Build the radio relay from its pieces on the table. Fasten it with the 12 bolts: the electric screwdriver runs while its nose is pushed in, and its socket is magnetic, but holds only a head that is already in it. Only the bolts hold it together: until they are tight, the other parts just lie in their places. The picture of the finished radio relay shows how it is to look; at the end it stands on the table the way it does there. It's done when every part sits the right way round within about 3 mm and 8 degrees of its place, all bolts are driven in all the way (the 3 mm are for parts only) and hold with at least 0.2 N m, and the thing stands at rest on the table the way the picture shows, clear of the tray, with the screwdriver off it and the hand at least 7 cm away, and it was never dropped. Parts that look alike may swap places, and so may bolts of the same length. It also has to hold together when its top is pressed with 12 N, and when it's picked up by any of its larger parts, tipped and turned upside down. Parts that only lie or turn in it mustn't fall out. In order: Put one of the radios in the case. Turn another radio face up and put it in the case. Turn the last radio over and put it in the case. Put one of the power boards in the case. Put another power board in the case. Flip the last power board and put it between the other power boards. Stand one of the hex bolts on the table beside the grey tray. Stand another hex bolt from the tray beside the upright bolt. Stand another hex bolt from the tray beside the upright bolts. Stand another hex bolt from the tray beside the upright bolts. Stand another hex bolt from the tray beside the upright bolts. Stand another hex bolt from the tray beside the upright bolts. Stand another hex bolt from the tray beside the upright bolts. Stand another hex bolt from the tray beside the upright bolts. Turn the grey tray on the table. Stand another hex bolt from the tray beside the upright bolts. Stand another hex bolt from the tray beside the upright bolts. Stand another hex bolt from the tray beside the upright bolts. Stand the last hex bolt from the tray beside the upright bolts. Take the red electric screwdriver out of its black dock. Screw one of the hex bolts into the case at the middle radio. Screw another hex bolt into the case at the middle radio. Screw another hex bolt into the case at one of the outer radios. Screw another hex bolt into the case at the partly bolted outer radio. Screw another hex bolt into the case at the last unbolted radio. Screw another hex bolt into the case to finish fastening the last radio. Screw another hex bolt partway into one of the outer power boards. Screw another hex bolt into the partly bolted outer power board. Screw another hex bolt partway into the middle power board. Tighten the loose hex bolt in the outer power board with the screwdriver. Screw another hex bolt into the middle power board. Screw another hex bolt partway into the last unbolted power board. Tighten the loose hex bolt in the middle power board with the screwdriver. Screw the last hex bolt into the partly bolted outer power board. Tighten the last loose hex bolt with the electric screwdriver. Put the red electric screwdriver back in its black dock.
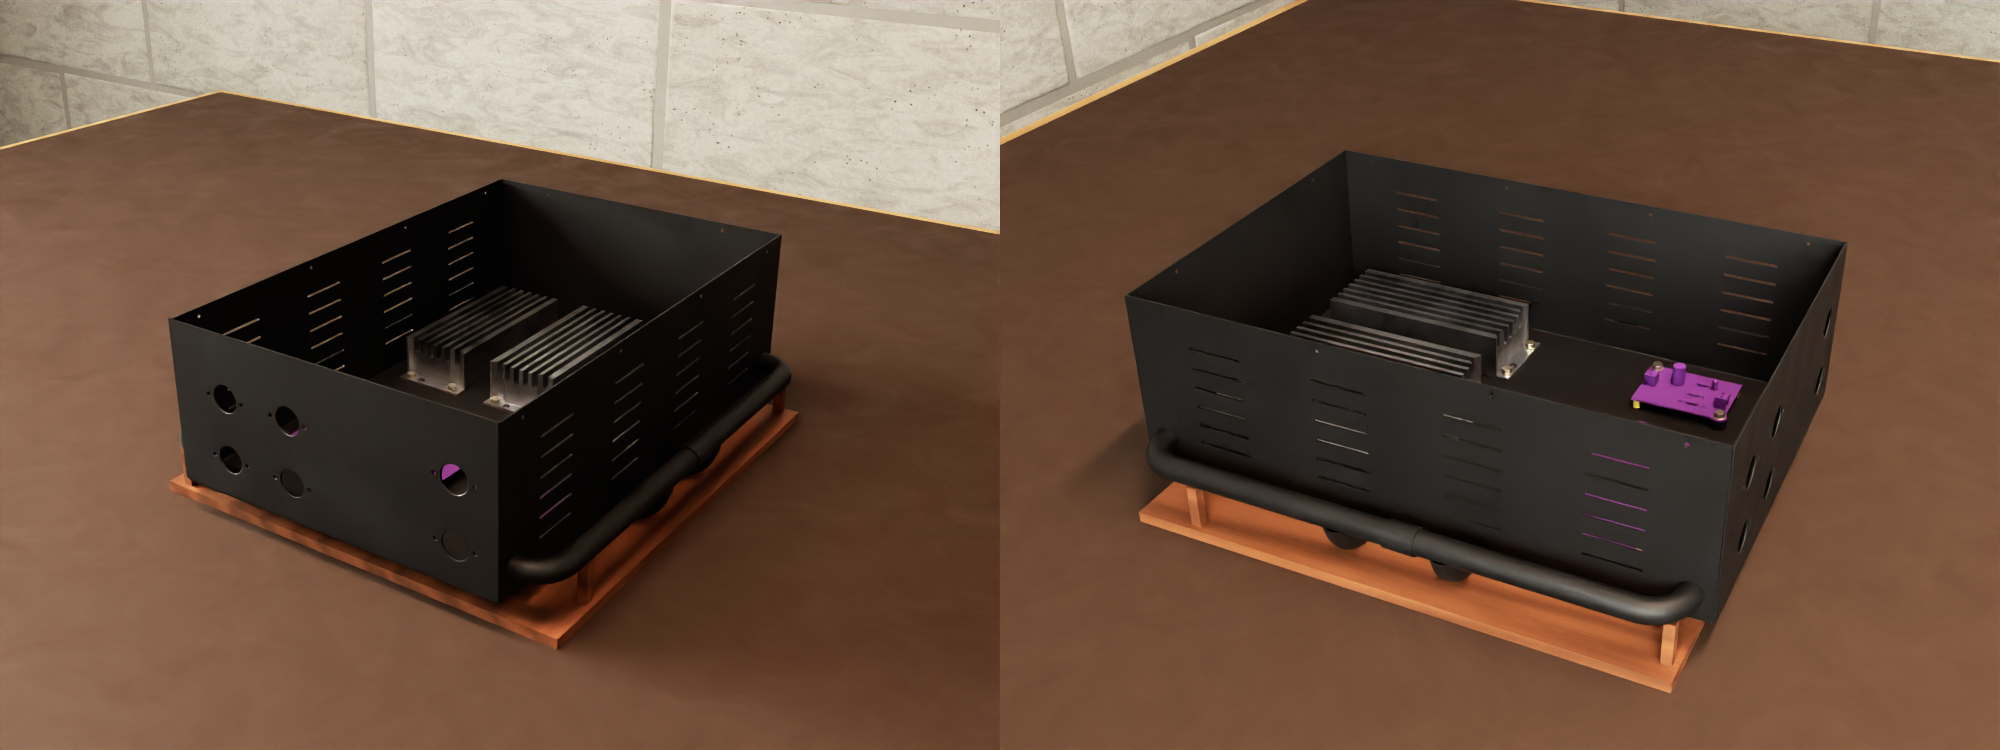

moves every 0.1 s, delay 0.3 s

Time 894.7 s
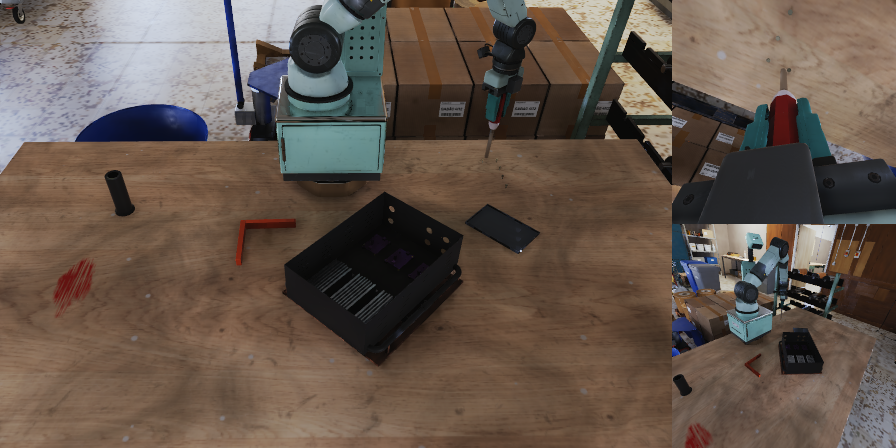C543 R606691558500600500421500439027e559569538

hold
hold
hold
hold
hold
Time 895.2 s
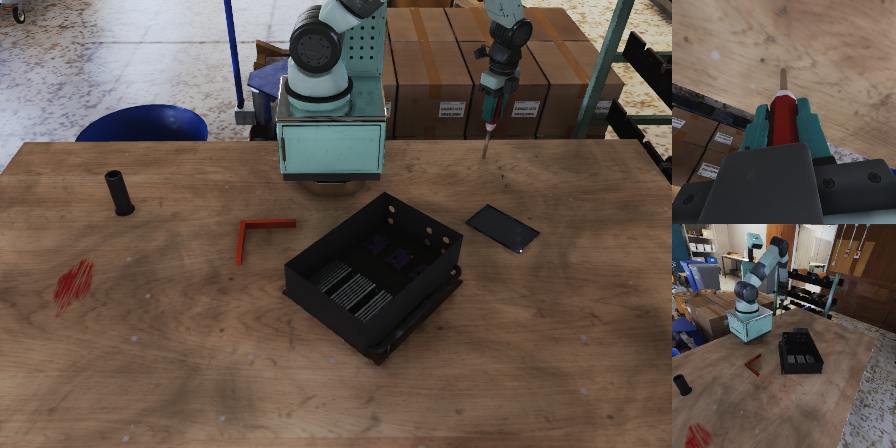C543 R604691557500600500421500439027e558568538

hold
hold
hold
R499499502499500499500
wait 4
R500500500
hold
hold
hold
R500499500499500500500
R500499501
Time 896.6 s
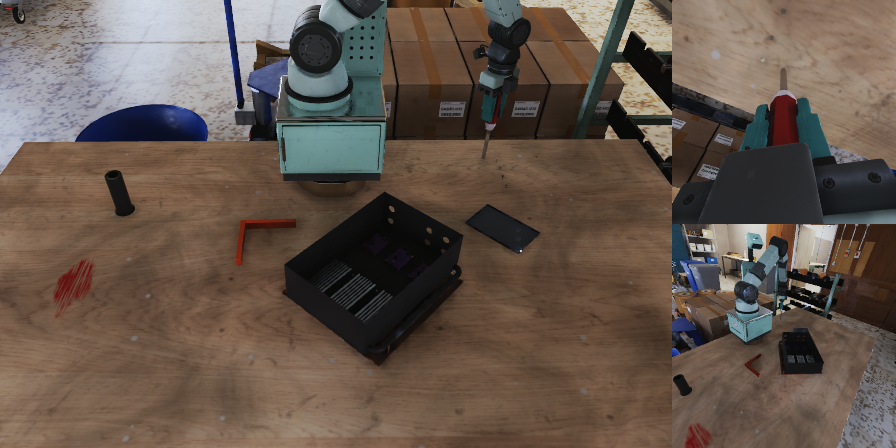C543 R604691557501600499421500439027e558567539

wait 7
R500500500
R500500501499500500500
hold
hold
hold
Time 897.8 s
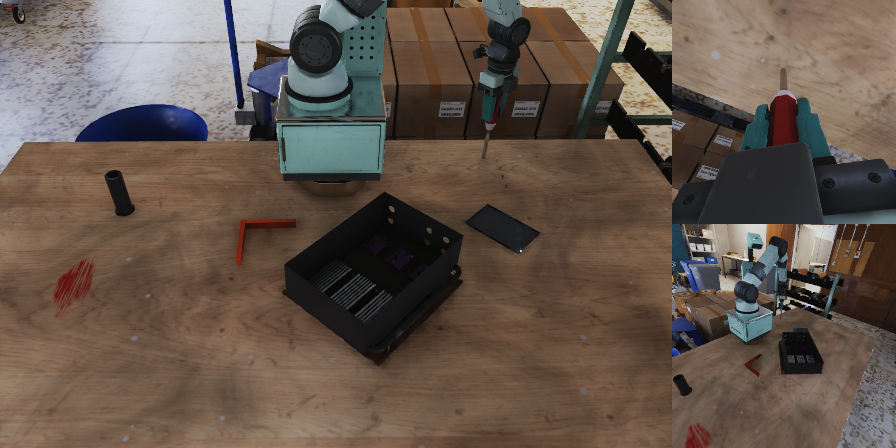C543 R604691557501600498421500439027e558567540

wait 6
R500500500
hold
hold
R500500500
hold
R500501500
hold
hold
hold
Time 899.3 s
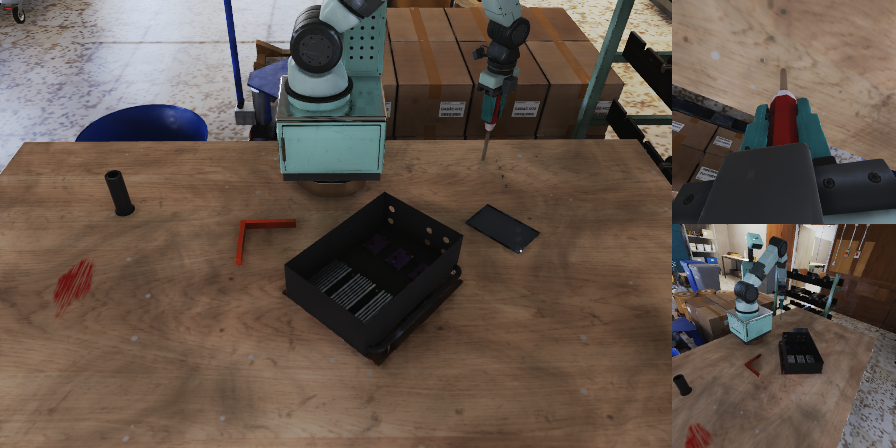C543 R604692558501600497421499439027e559568541

R500500500
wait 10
Re498499514
R500500499500499500500
R499500501499493500500
R499500499500487500500
R499500500500483500500
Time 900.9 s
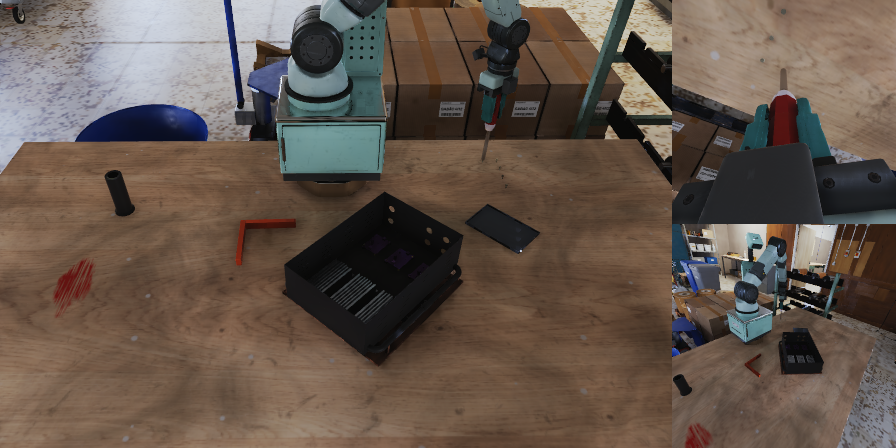C543 R604692558501600497421499439027e558568542

R500500499500482500500
R500500499500482500500
R500500499500482500500
R500501499500482500500
R500501500500483500500
